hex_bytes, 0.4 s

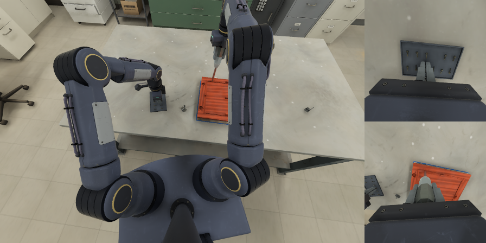R 187 477 615, 0 100 0, 99 0 14, 34. L -135 674 479, 0 100 0, -15 0 99, 2. Base. Camera 690, 0 89 45, 100 0 0

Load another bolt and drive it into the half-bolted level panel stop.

7DC820802800800800FD8800800800800800800FFF800800800
